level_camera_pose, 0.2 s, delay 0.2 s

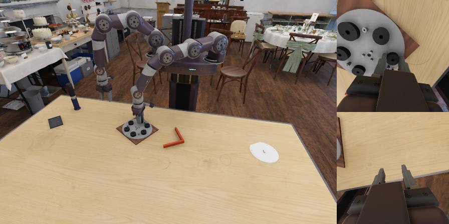R -429 669 1051, 0 100 1, -97 0 25, 48. L -178 754 923, 2 100 4, 27 -4 96, 35. Base. Camera 782, 1 59 80, 100 -2 0
R393667513500600501403500525048 L455688481502600504527496596035 B500500500

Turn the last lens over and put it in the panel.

L455689481502600504527496596050
